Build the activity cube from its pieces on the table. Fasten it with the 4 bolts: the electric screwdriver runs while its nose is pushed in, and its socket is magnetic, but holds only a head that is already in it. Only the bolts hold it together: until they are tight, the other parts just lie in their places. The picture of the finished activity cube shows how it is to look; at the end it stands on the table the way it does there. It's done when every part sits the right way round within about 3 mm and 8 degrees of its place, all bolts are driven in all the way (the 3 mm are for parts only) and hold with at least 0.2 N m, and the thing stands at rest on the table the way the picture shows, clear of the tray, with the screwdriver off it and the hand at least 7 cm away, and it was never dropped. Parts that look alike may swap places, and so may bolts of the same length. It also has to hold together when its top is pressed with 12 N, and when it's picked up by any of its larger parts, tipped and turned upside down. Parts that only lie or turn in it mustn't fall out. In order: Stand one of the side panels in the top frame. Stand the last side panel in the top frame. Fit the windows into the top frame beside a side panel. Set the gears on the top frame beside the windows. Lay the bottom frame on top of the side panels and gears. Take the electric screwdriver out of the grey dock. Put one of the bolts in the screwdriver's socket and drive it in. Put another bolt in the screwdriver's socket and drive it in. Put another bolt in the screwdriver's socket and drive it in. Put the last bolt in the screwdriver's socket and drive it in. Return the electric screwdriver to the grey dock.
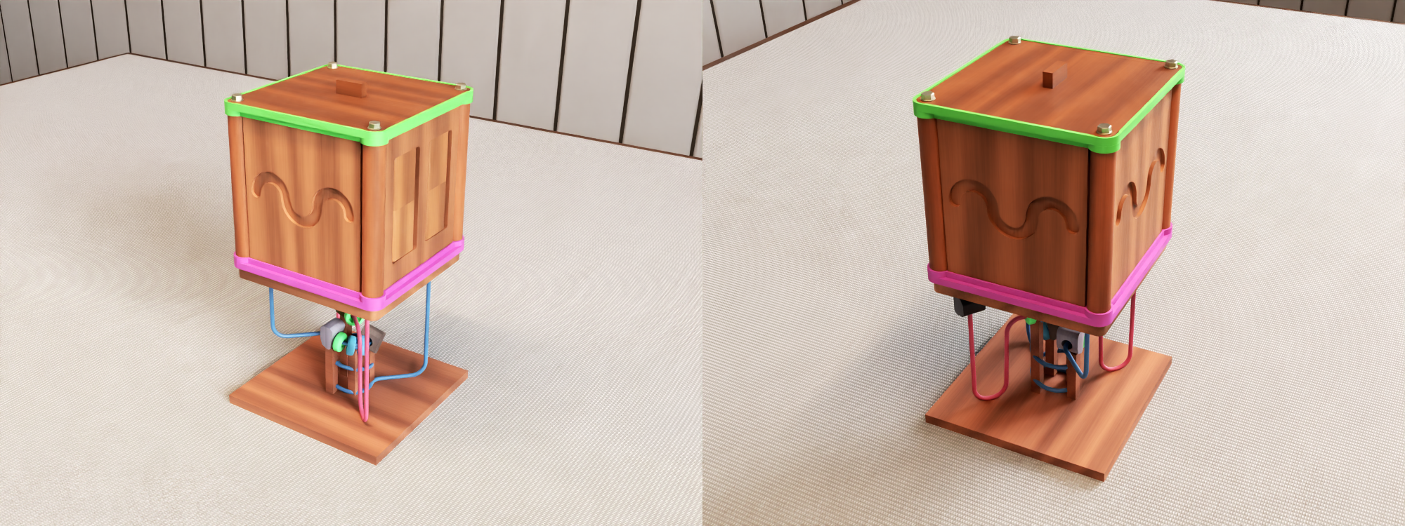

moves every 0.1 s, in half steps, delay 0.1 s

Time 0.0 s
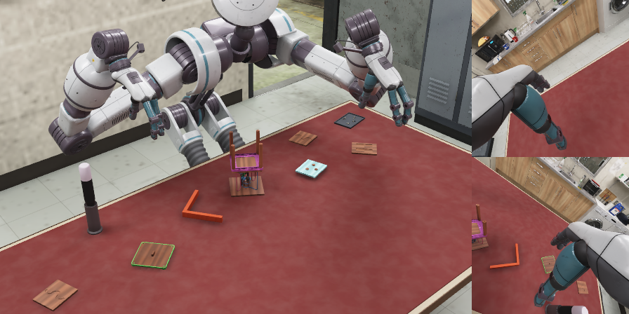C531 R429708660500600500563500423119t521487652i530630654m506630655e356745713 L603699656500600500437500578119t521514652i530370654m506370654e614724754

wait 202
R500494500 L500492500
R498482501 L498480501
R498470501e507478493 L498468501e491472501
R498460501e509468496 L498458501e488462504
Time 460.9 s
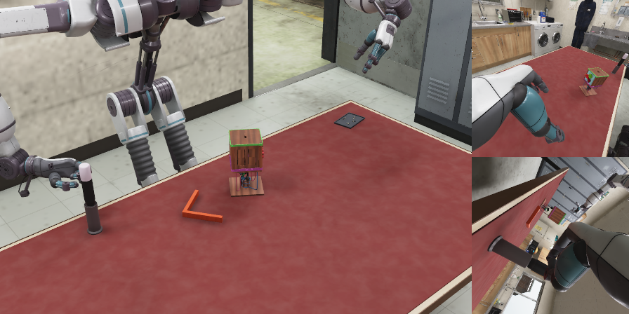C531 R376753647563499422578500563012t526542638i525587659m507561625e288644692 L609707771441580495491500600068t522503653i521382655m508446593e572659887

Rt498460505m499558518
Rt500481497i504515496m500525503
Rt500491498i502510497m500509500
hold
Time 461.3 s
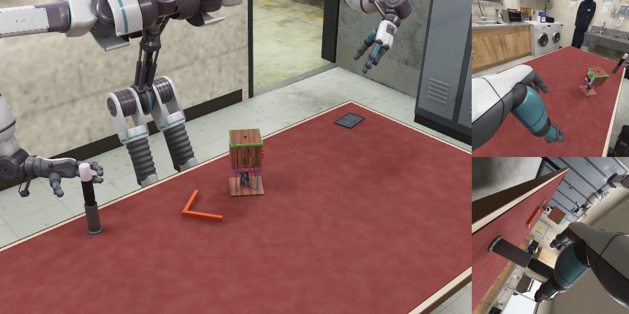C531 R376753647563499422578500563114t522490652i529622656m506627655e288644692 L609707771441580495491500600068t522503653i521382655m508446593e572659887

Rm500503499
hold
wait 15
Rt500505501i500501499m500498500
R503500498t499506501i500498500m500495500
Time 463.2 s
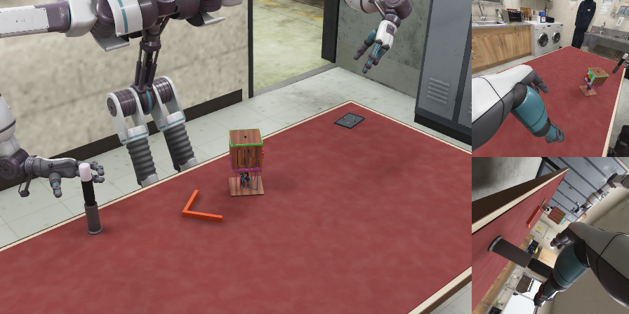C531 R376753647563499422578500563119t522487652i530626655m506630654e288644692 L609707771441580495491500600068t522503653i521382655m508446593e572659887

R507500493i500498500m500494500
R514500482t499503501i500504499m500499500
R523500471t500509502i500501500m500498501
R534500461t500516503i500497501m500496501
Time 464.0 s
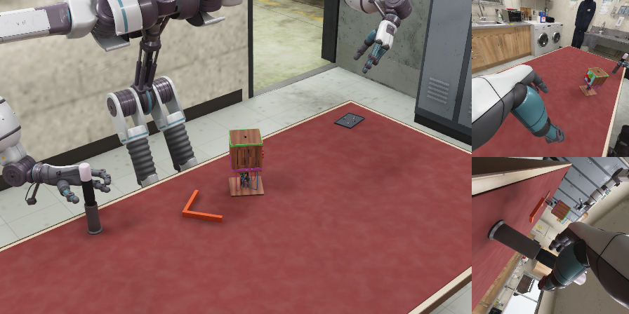C531 R386753634563500423577500563082t522514656i530612658m506619655e290648689 L609707771441580495491500600068t522502653i521382655m508446593e572659887

R541500448m500504499
R537500456
R530498466
R522498476
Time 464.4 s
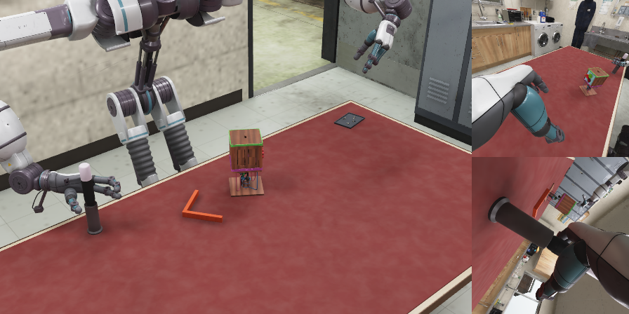C531 R395753623563500423577500563108t521494653i530623655m506623654e292653685 L609707770441580495491500600068t522503653i521382655m508446593e572659887

R514500485
hold
R500500497
hold
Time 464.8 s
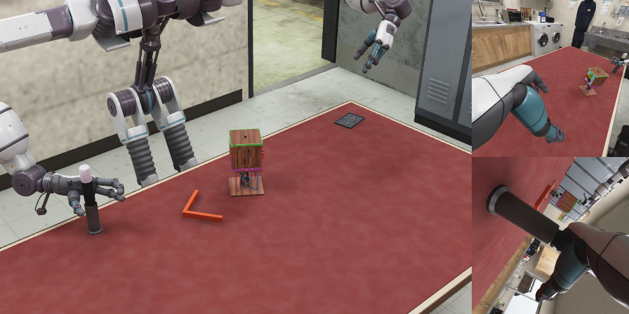C531 R397753621563500422578500563110t521493653i530623655m506623654e293654683 L609707771441580495491500600068t522502653i521382655m508446593e572659887

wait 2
Rt501500500i500497500
Rt506514503i501470499m500487500
Rt515542500i500434475m501451485
Rt518571486i500432439m502431454
Rt516566477i502462428m502444430
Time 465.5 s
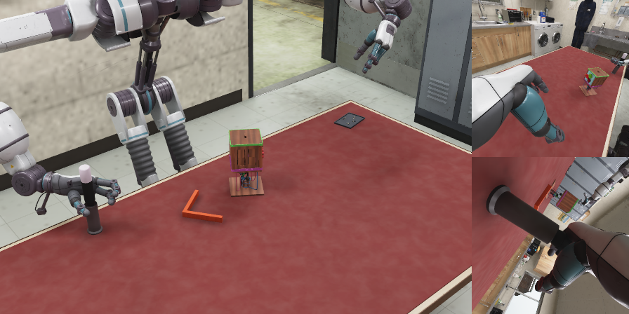C531 R397753621563500422578500563043t531518656i528572644m506591648e293654683 L609707771441580495491500600068t522503653i521382655m508446593e572659887

Rt509547475i501495453m501474445
Rt507521483i499503485
Rt504510491i499500494
Rt503509492i499500493m500500494
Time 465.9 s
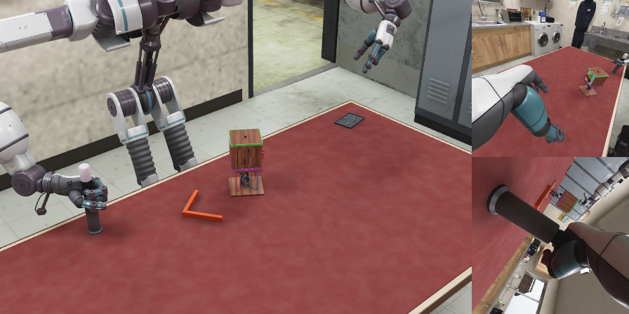C531 R397753621563500423577500563000t544571633i530550587m508549588e293654683 L609707771441580495491500600068t522503653i521382655m508446593e572659887

Ri499501492m500500493
R500496500t500506496m500500492
R499492498t500504498i500502492m500501492
R500480497t500504498i500503491m500501492
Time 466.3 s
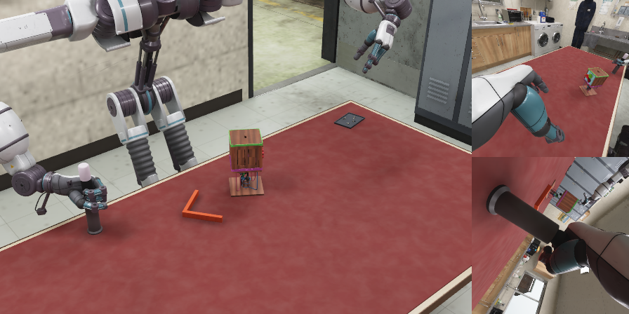C531 R397752621563500422578500563000t547575629i529549586m507548586e293654683 L609707770441580495491500600068t522502653i521382655m508446593e572659887

R502468499i500503490m500502491
R503454500
R503446500t499504497i501504489m501503491
R502440499503498500500i501505489m501504491e479468532
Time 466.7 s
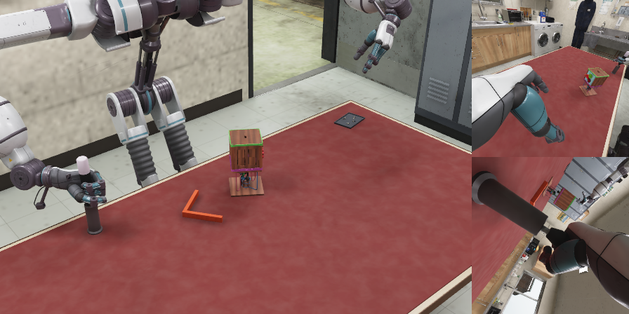C531 R397745620563499422578500563000t547575629i529548585m507547584e292651686 L609707770441580495491500600068t522502653i521382655m508446593e572659887

R503438500503498500500i501506489m501504490
R502438499i501506489m500505490
R501440502
R502444499i501506488m500506490
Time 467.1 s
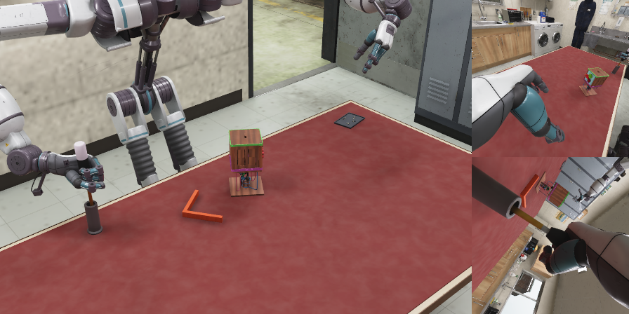C531 R398733620563500423577499563000t547575629i530549584m508547584e288644692 L609707771441580495491500600068t522503653i521382655m508446593e572658887

R502454499
R500470500m501507489
R500482500
R500490500
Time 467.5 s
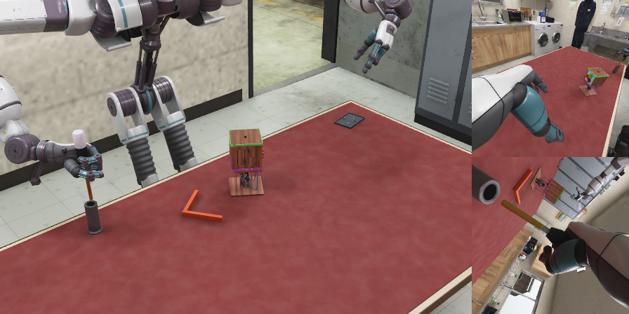C531 R398724620564500423577499564000t547575629i530549584m508547583e286639697 L609707771441580495491500600068t522503653i521382655m508446593e572658887

Ri500506488
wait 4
Rm500507489
hold
hold
Ri501506488
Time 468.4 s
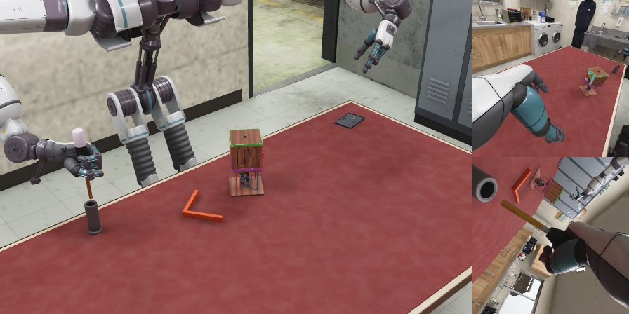C531 R398723620564500423577499564000t547575629i529548584m507547583e285638697 L609707770441580495491500600068t522503653i521382655m508446593e572658887

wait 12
Ri501506487
hold
hold
hold
hold
hold
hold
hold
hold
hold
hold
hold
Lt500502500i500498500
Lt500505500i500494499
Lt500509500i500491499
Lt500509499i500491499
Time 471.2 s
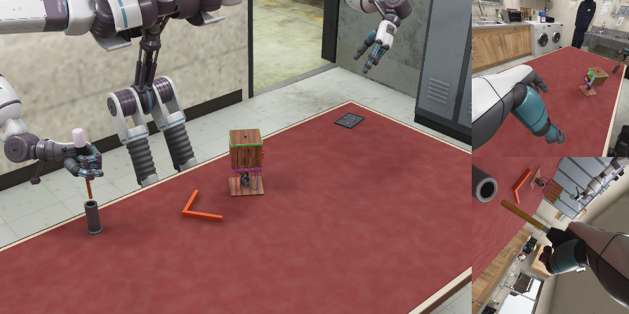C531 R398723620564500423577499564000t547575629i530548584m507547583e285638697 L609707770441580495491500600074t521506653i521378654m508446593e572658887

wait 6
Ri500506488
Rm501508489
hold
Ri501506488
hold
hold
hold
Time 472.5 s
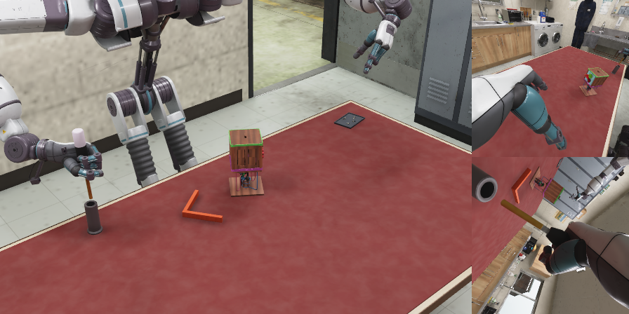C531 R398723620564500423577499564000t547575629i529548584m508547583e285638697 L609707770441580495491500600085t521514652i521372653m508446593e572658887

hold
hold
hold
hold
hold
hold
hold
hold
hold
hold
hold
hold
hold
hold
Rm500508489
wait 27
Ri501506489
hold
R501496502 L500498503t500498501i500503501
R504492502 L497492507t500494501i500506501
R511486502 L493492517500502497500t500491501i500509501
R524480502 L485498531500508490500t500489501i500510501
R541476505502498503500 L478512545502514482500t500489501i500510500
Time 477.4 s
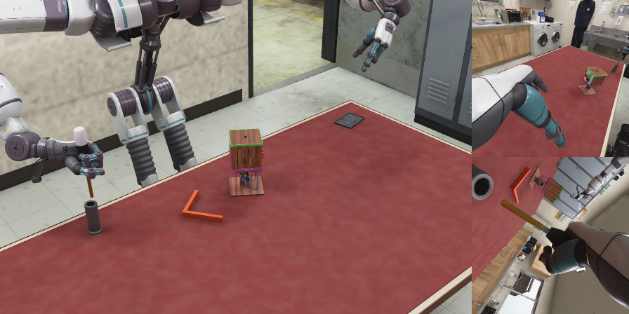C531 R400722620564500423577499564000t547575629i529548584m508547583e285638698 L608706773442581496493500600075t521508653i521380655m508446593e571658888

R556472506502496503500 L472526560504520478500i500511500
R566470507501494502500 L471538565506524474500i500511500
R572470507 L474542560506526474500t500499498i500510495
R573474506503496500500 L481544553508528477500t500495499i501510489
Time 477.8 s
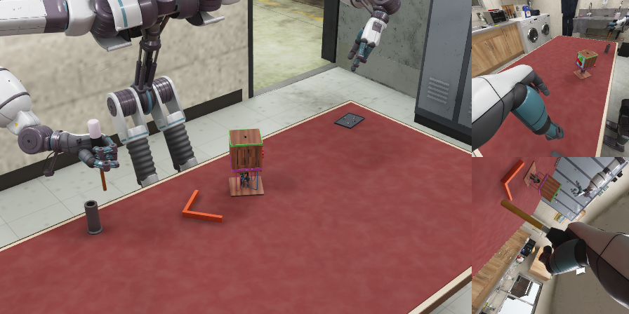C531 R414715621566500425575500566000t547575629i529548584m508547583e287640695 L603714787460591507510497599057t522498654i521396654m508446593e564654898

R573476506504494502500 L484546546509530479500t500492499i502510484
R573476506 L486546542510532480500t500491498i503509485
R573476509501496502500 L488544538510534483500t500490493i502509491
R573476509501496502500 L491542536508534484500t502489485i502509496
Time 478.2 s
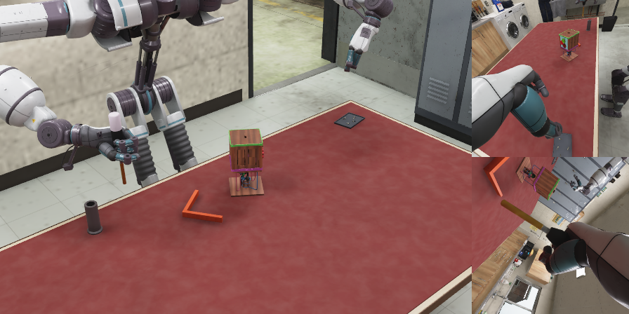C531 R428711622568501427573500568000t547575629i529548584m508547583e289644691 L601723796475595518528489595042t522489652i524408637m508446593e562653900

R572476507501494502500 L493544532509534486500t502489482i501510500
R573476509 L494544529509534489500t501491486i501511500
R573478509501496502500 L496544522507536490500t500491493i501511500
R573478509501496502500m501508490 L498542521509538491500t500490498i501505500
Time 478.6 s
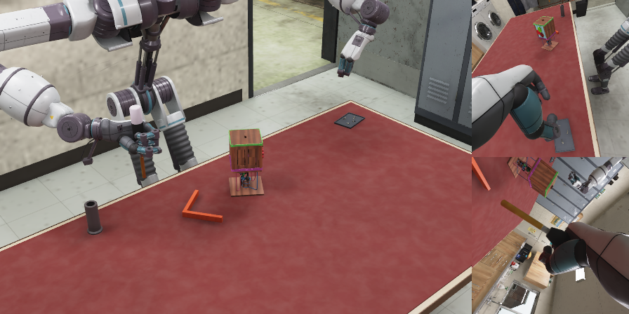C531 R445706624571500429571500571000t547575629i530548584m508547583e294652682 L600733804492595529552479583020t524474634i526422636m508446593e563654899

R572478507502496503500 L500542520508538494500i501505500
R573478506502494503500 L502542520506536495500t501493500i501504500
R575478508 L504542519505536496500t500493500i500504500
R573480509501496502500 L504540516504538499500t500491500
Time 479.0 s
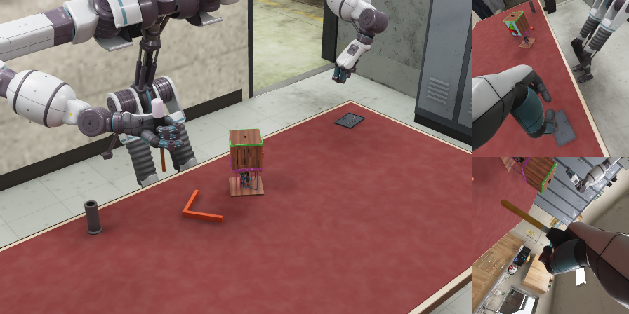C531 R459702625573501431569500573000t547575629i530548584m508547583e299658676 L601741808503594533570474567008t524465633i527427636m508446593e565655896

R573482509501496502500 L505540514506538501500t500501499i500501499
R573482509501496502500 L507542513504538502500t501497498i501506497m500500498
R573482509503496500500m500507489 L508542511502538503500t501492495i502511494m500501496
R573480509501496502500 L510540510502538506500t502485493i503515492
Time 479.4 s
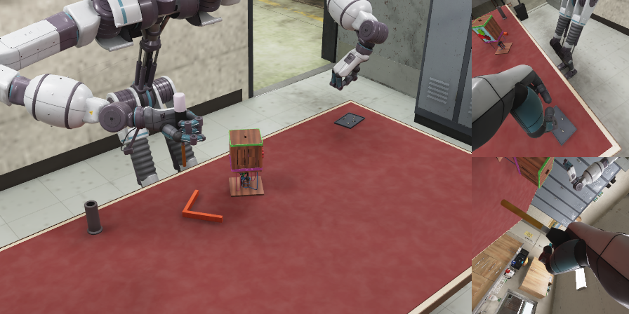C531 R477698626575501434566500575000t547575629i530548584m508547583e311668665 L603751811512594533587474541000t525459631i528433633m509446591e569659891

R574482511501496502500e555530460 L510540510502536506500t501487495i502510495m500500496
R574482511501496502500 L511542509500536507500t499501504i498491505m500499503
R576484510501496502500i500506489 L513542508500536510500m500500503
R575484508501496502500 L514540505499536513500m500500503
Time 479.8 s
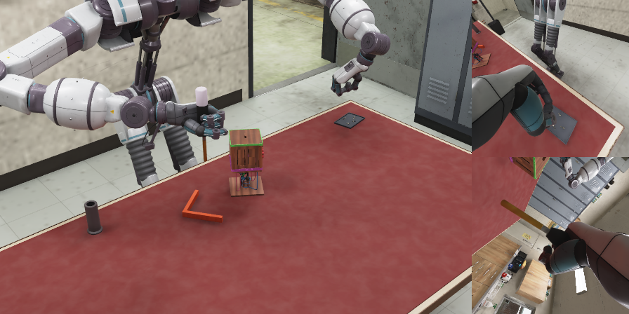C531 R491695627577501436564500577000t547575629i530548584m508547583e320673659 L605759812515594530596479519000t524453631i528434633m509446590e572663887

R575486508501494502500 L515540504499536513500m500500502e520518466
R575486508 L517540503498536514500
R574488511501496502500 L520538500496534515500
R574490511502496503500 L518542502496534515500
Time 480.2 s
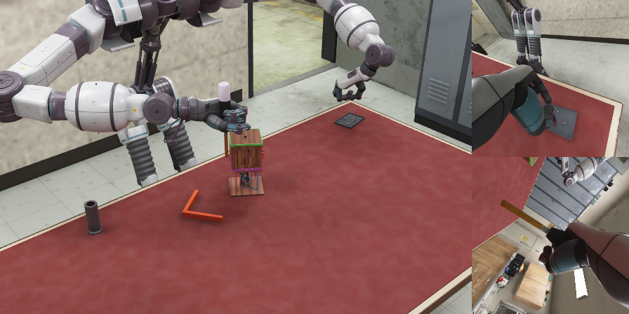C531 R507692629579502438562501579000t547575629i529548584m508547583e334681652 L609767813512596524599489494000t524455633i527429635m509446593e576667880

R575488508501496502500 L520542500494532516500
R570494509501496502500 L519544499494530516500
R559500507501496502500 L516544498497522512500
R543502506i501506489 L512538496497514507500
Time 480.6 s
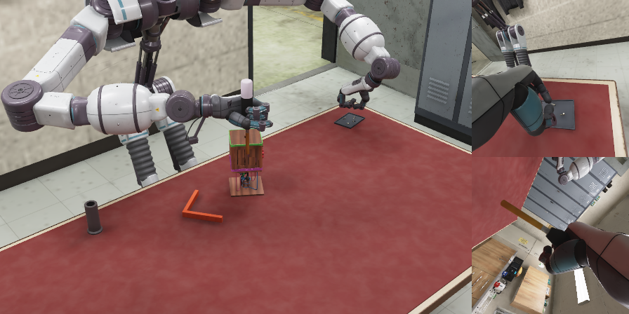C531 R522691630580502441559501581000t547575629i529548584m508547583e349685646 L613777813504598518596501472000t524455633i527429635m509446593e579673872

R523508505 L508530497
R508508504 L503520498
R501502502m500508490 L500508500
hold
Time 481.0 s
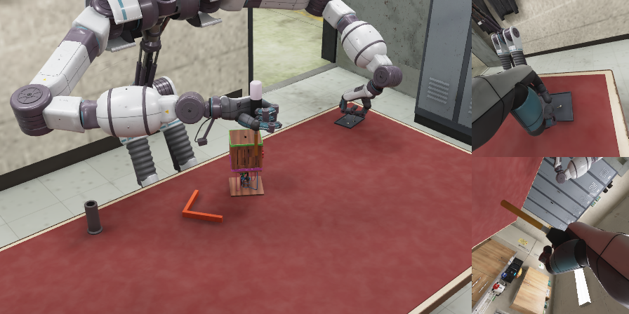C531 R527692631581502441559501581000t547575629i529548584m508547583e355688645 L614782812503598518595503468000t524455633i527429635m509446593e581677867

hold
hold
hold
L500500500
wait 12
Ri501506489
hold
Rm501508489
hold
hold
hold
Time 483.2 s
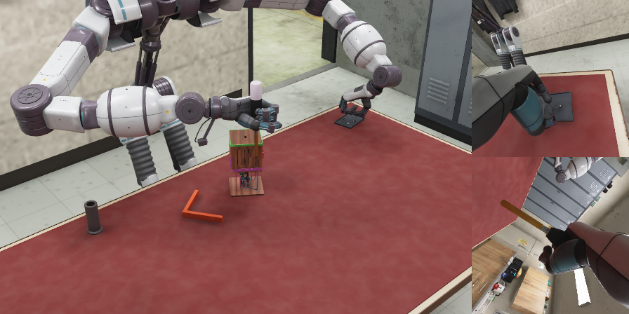C531 R527692631581502441559501581000t547575629i529548584m508547583e355688645 L614782812503598518595503468000t524455633i527429635m509446593e581677867

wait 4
L501504504
L503508508501502502500
L504514512501504502500
L503518515500504500500
L502518513
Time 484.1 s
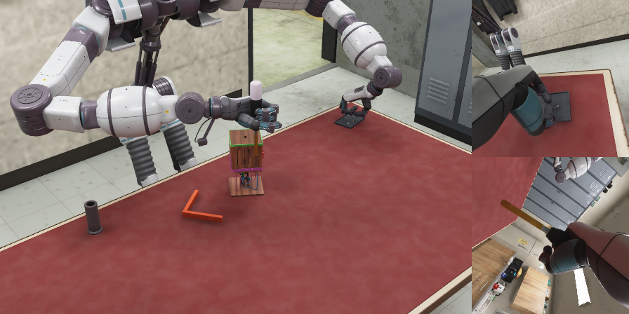C531 R527692631581502441559501581000t547575629i529548584m508547583e355688645 L615784813503598518594504467000t524455633i527429635m509446593e581678866

L501514509500502500500
L502508503
Rm500508489
L500500500
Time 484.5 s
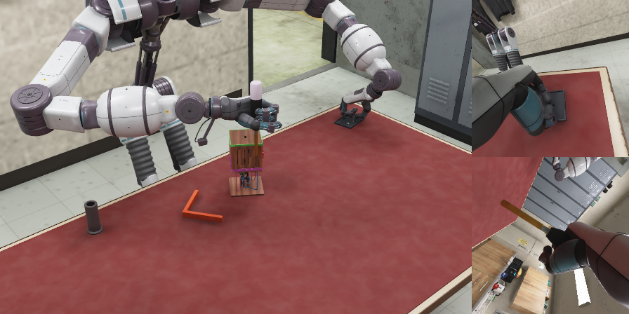C531 R527692631581502441559501581000t547575629i529548584m508547583e355688645 L615787815503598518594504465000t524455633i527429635m509446593e581678866

hold
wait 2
L500504500
L500506500
L500508500
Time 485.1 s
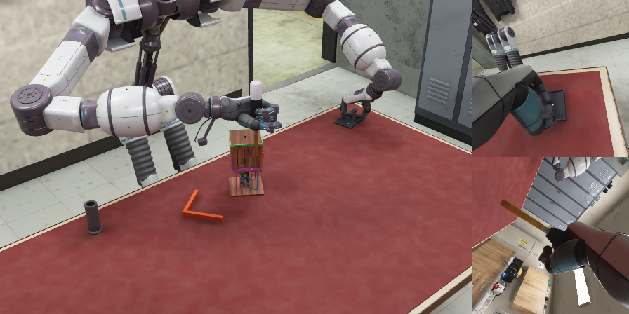C531 R527692631581502441559501581000t547575629i529548584m508547583e355688645 L615787815503598518594503465000t524455633i527429635m509446593e581679866

L500506500
L500506500
L500506500
L500500500
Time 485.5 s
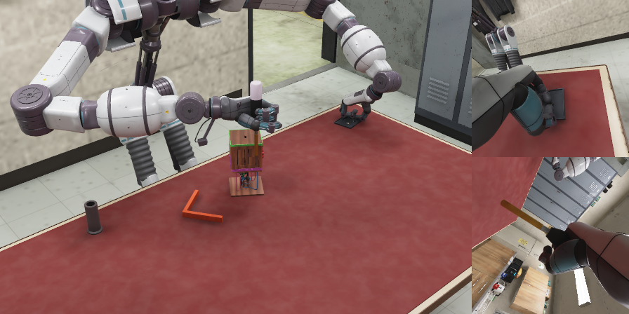C531 R527692631581502441559501581000t547575629i529548584m508547583e355688645 L615789815503598518594503466000t524455633i527429635m509446593e581679866

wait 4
Lt500501500
hold
L498500501t500497500i500503500
Lt500496500i501505500
L500502500
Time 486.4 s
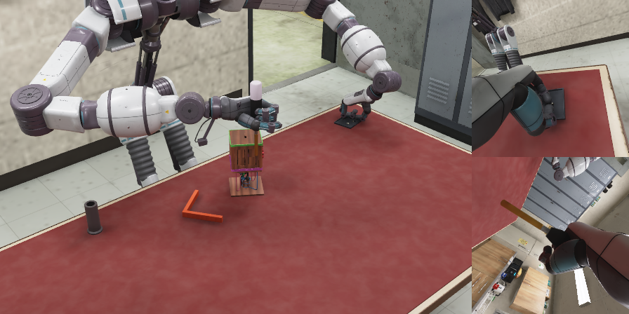C531 R527692631581502441559501581000t547575629i529548584m508547583e355688645 L615789815503598518594503465000t524455633i527429635m509446593e581679866

Lt500496500i501504500
L500502500t500501500i500501500
Lt500499499i500503498m500500499
Lt501495498i501506497m500500496
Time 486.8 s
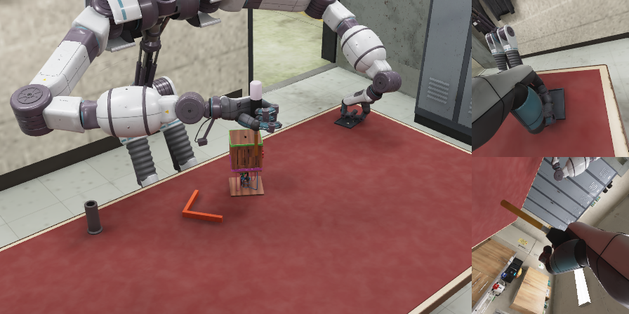C531 R527692631581502441559501581000t547575629i529548584m508547583e355688645 L615789815503598518594503465000t524451633i528433636m509446593e581679866

Lt501492497i501508496
Lm500500496
Lt501495497i501505497m500500496
Lt500498499i500503499m500500496
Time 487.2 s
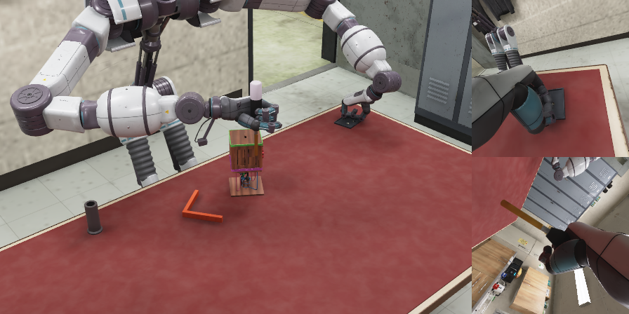C531 R527692631581502441559501581000t547575629i529548584m508547583e355688645 L615789815503598518594503465000t524450633i528435635m509446589e581679866

Lm500500496
Lm500499498
hold
L501504502m500500501
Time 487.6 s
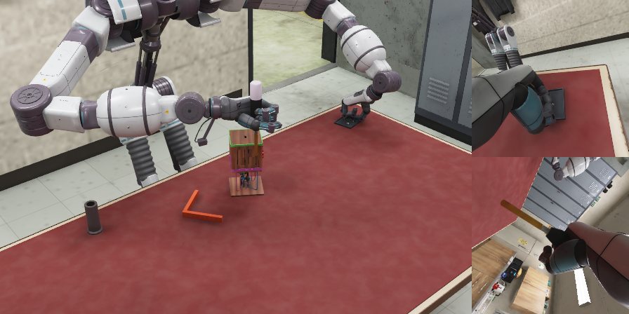C531 R527692631581502441559501581000t547575629i529548584m508547583e355688645 L615789815503598518594503465000t524451633i528435635m509446584e581679866

hold
L500502500
L500498500m500500501
L500496500
